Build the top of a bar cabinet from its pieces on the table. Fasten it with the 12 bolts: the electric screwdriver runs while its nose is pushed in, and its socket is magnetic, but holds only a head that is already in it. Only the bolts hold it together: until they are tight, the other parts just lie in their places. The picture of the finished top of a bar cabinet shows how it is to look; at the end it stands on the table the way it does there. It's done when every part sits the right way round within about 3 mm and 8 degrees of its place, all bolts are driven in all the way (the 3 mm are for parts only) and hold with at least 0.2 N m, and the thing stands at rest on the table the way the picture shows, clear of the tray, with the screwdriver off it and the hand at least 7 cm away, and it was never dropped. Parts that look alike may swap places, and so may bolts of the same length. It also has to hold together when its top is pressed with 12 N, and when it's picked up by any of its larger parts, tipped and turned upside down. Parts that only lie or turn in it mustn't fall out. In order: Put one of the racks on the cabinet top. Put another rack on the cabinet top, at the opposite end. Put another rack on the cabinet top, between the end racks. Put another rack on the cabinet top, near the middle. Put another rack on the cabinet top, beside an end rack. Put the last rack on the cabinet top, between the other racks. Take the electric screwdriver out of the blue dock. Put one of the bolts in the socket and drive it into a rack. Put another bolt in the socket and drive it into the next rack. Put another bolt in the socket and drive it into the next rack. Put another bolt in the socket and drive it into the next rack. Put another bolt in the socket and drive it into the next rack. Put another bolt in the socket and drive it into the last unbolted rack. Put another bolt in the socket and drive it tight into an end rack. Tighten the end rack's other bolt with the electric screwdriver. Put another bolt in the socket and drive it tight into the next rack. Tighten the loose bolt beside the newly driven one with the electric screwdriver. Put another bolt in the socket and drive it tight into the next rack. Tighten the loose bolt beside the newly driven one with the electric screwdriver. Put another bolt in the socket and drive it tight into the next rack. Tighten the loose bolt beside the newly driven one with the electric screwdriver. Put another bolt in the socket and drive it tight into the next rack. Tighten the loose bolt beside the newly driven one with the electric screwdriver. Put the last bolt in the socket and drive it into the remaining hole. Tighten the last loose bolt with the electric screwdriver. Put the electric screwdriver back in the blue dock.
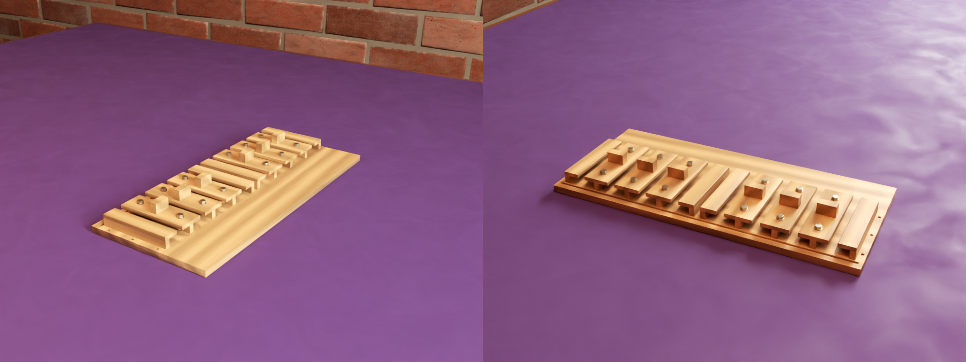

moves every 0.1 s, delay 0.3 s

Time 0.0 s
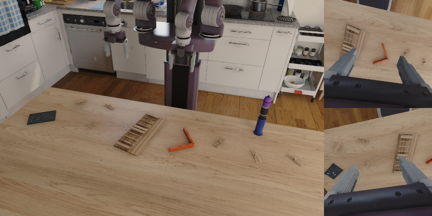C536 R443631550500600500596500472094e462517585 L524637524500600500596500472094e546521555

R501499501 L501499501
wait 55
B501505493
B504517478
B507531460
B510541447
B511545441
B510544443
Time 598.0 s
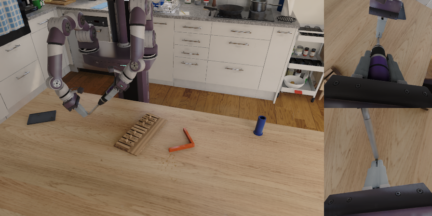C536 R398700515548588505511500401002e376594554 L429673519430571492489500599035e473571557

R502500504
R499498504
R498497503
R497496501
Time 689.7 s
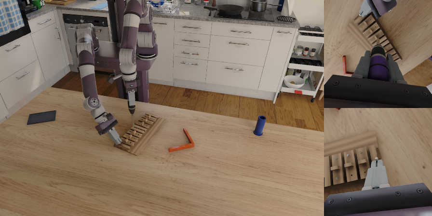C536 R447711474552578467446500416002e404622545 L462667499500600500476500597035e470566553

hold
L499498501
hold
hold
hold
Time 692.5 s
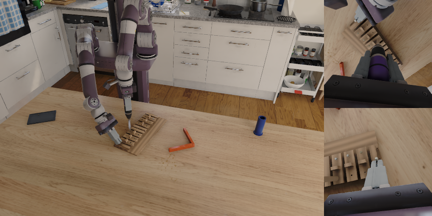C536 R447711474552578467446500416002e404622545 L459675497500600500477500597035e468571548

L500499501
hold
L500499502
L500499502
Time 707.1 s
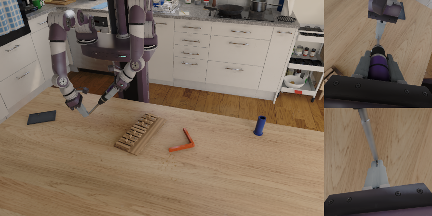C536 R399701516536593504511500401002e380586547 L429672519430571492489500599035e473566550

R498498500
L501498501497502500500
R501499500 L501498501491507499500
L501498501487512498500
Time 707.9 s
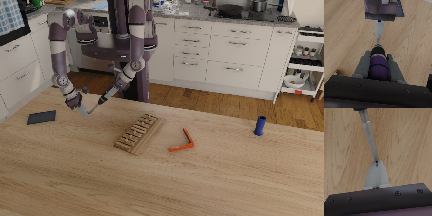C536 R399700516536593504511500401000e380585547 L429671519430571493502513599035e473567551

L500498501486514498500
L500498501486514499500
L500498501486514499500
L500498501486514499500
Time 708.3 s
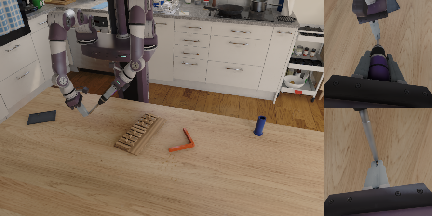C536 R399700516536593504511500401002e380585547 L429672519430571492522532592035e473567553

L500499501486513499500
L500498501489511499500
L500498501494506499500
hold
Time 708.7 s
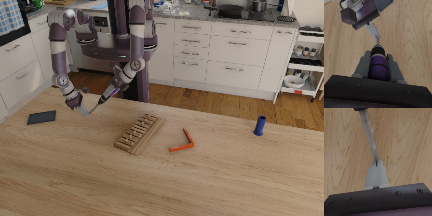C536 R399700516536593504511500401002e380585547 L429672519430571492541549577035e473568554

hold
hold
hold
hold
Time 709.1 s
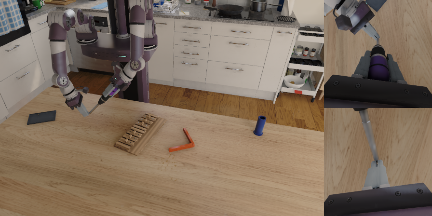C536 R399700516536593504511500401002e380585547 L429671519430571492547554570035e473568555

hold
hold
R500500501500500500514
R500500501500500500509
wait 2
R499499501
R496502501
R491505502501502500500
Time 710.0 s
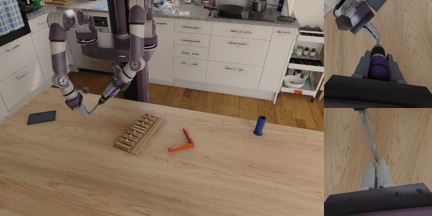C536 R399700516536593504511500401011e380586547 L429671519430571492547554570035e473568555

R480506505503506503500 L501497500501499500500
R468506509506511506503 L503496499502498498500
R458504515509517509500 L505495497504496496500
R452501520511521511496 L506494495505495495500
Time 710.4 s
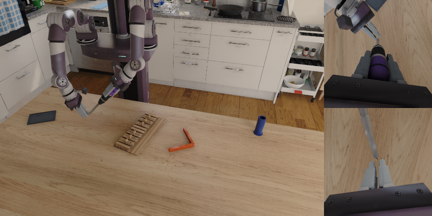C536 R396702517536593504509501400011e378587547 L429671519430571492547554570035e473568555

R449499521511524513500 L508492492506493494500
R449498520511525514500 L511491491508491493500
R449498519510525515500 L512491489509490491500
R449498520509525516500 L513491489509489490500
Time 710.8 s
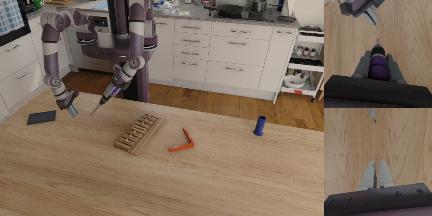C536 R378703523526596509483514402009e369586549 L432670517436576493546546576035e473564555

R449498520508526517500 L512491489508488490500
R450499520507526517500 L512492489508488490500
R449499520506525517500 L511493489507488490500
R448499520505524517500 L511493488507487490500
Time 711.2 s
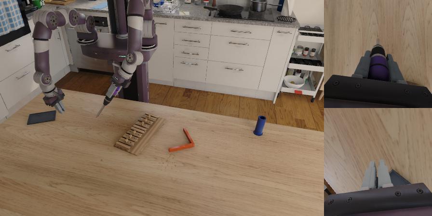C536 R357703530510598515446519418009e360584552 L437667512448585494538530587035e472559553

R451502518503521516500 L511494489506487490500
R456506516502517513500 L510495488505487490500
R463512513501511509500 L510495488505487490500
R469516511501505505500 L510496488505486490500
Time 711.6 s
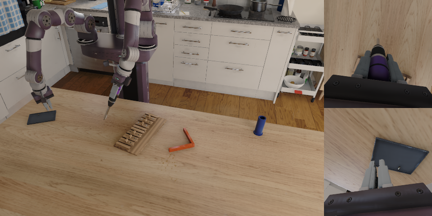C536 R335703538495597522417508444009e352586555 L442664507462593496525514596035e470555551

R478515508 L510496488504486490500
R487510505 L510497488503487489500
R495505503 L510498488503487490500
L510499489502487490500
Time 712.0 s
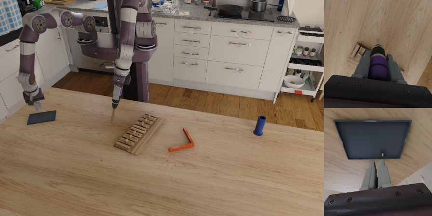C536 R321709543489596525410501457009e344593557 L446663502477597498507504600035e468555548

L511501490501489491500
L511504491501491493500
L510505493501493495500
L509505494500495497500
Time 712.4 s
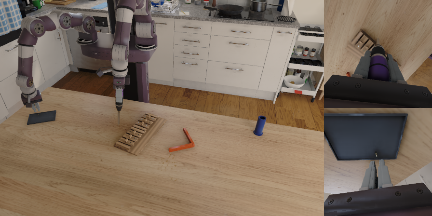C536 R318711544488596525410500456009e343595557 L450663497493600499489500599035e465557546

L508504497
L506503499
L503501500
L501499501500500499500
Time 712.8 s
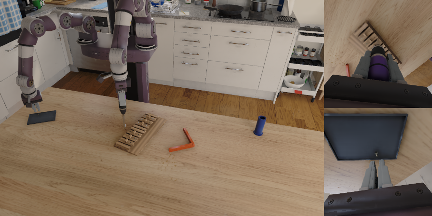C536 R318711544488596525410500456009e343595557 L454666494499600500480500598035e465560543

R500499501
hold
hold
L501498501
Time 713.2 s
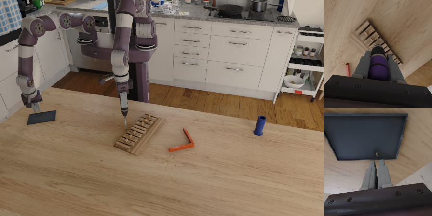C536 R318711544488596525410500456009e343595557 L455667493500600500480500598035e465561542

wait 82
R501500501501501501500 L501500499
R500502501503501502500 L500503498
R500503500504500502500 L499506496
R501502500504500502500 L498508494
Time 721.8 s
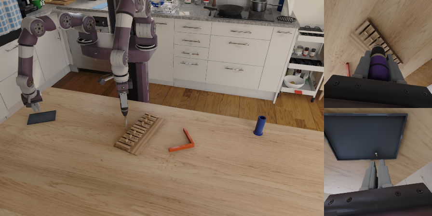C536 R318711544488596525410500456009e344595557 L455667493500600500480500598035e465561542

R501503500505500503500 L499507494
R501504500505500503500 L500505496
R501504501504500502500 L501503499
R501503501503501502500 L501502501
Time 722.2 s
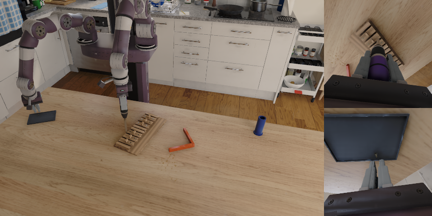C536 R318713544486594531410500457009e345599555 L454670491500600500480500598035e465564539

R500503501 L501502502
R500502501 L500501501
R500502501 L500500501
R501502501 L500500501
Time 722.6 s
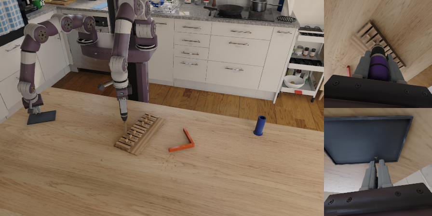C536 R319715544483592536409500458009e346603554 L455673490500600500480500598035e464566538

R501501501
R501500501
hold
hold
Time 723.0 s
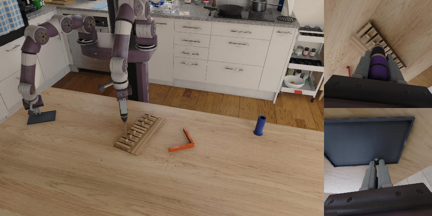C536 R318716544483592536409500458009e346604554 L454674490500600500480500598035e464566538

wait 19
L501499501
L501500501
L501501501
L501501501
hold
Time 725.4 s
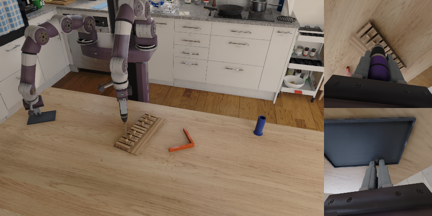C536 R318716544483592536409500458009e346604554 L454674490500600500480500598035e464567538

hold
hold
hold
hold
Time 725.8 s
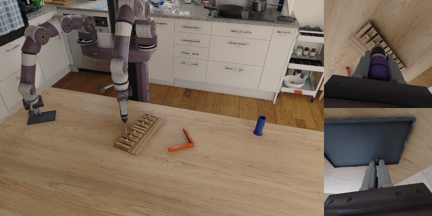C536 R318716544483592536409500458009e346604554 L455675490500600500480500598035e464567537

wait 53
R500499501500500500491
L500500501
L500503501
L501505501
L501505501
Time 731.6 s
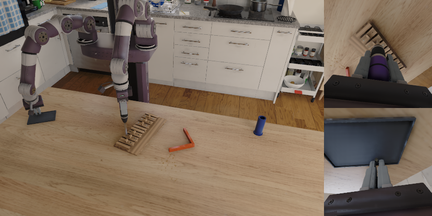C536 R318716544483592536409500458000e346604554 L454675490500600500480500598035e464567537

R501494500 L501505501
R501487500
R505479498500499499500
R511475494499499497500
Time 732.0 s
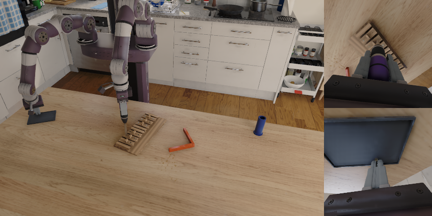C536 R318716544483592536409500458002e346603554 L454676490500600500480500598035e464568537

R525480487496498494500
R538488481493497490500
R546494477492496488500
R549495475491495487500
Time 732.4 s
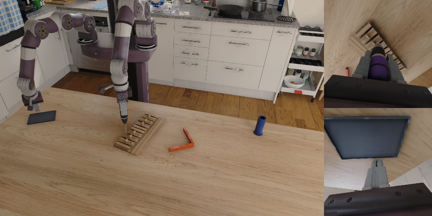C536 R323707541486593533410502456002e349594554 L454676490500600500480500598035e464568537

R550496474490495487500 L501504501
R551497473490495487500
R550498472489495487500
R549497472489495487500
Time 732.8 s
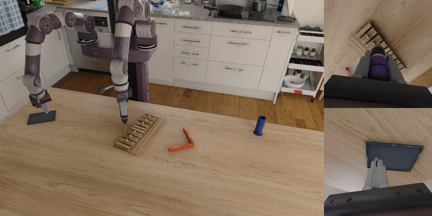C536 R343705530499598521415511449002e357589551 L454676490500600500480500598035e464568537

R548497473489495487500
R548498473488495487500
R548497474488495488500
R548496474488495488500 L501504502
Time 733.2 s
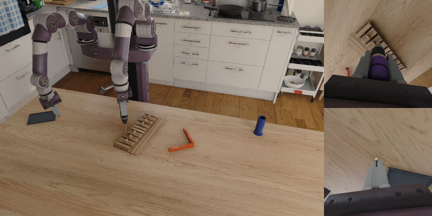C536 R363704519515599507421517440002e365588549 L454676490500600500480500598035e464568537

R549496474488495488500
R550497474487495488500
R550497474487496489500
R549498474487496489500e518510493
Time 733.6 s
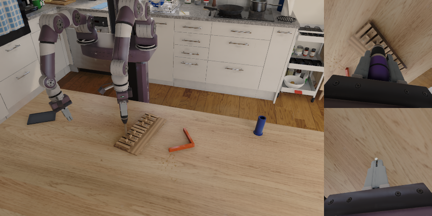C536 R384703508531595493429518432002e372589548 L455676490500600500480500598035e464568537

R550498474486496489500 Le499504497
R550498473486496489500 L500504501
R550499475486496490500
R549496474486496490500
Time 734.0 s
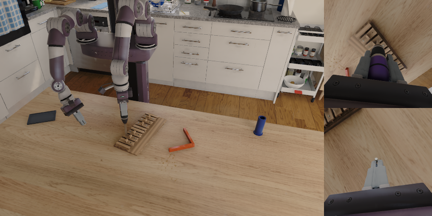C536 R404702497545587480436515424002e380593545 L455676490500600500480500598035e464568536

R549498475486496490500
R549498475485496490500
R546500476486497491500
R542502478488498492500
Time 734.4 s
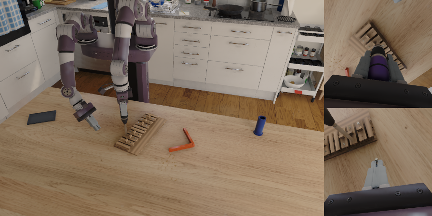C536 R425702486558575468443509418002e389602545 L455677490500600500480500598035e464568537

R533507481491499494500
R523514486494500497500 L501503501
R514516491
R507514495
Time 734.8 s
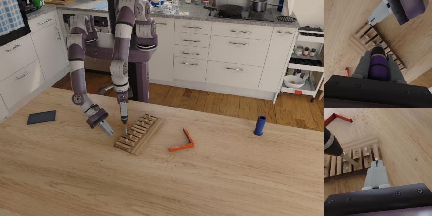C536 R442704477566563459447502415002e397615545 L455677490500600500480500598035e464568537

R503512499499500499500
R500509501
R498506501
R498504502
